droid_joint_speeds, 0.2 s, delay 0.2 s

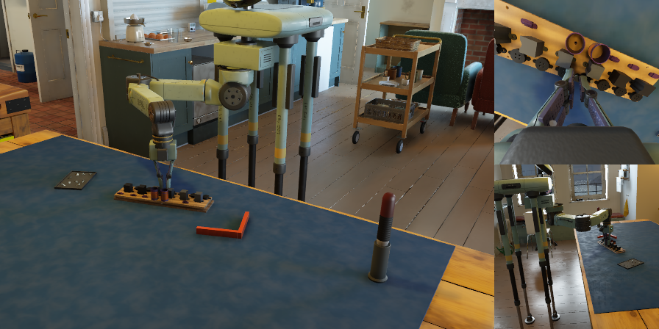R joints 65 91 -88 125 -88 90 -158, 623 -11 46, 1 1 -100, 62 -79 0, 8. Torso joints 621. Base. Camera 1723 986 707, -79 -49 -37, -53 85 2

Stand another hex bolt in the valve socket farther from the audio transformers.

[0.00, 0.01, 0.02, 0.00, 0.02, 0.01, 0.00, 0.92, 0.000, 0.000, 0.000, 0.00]
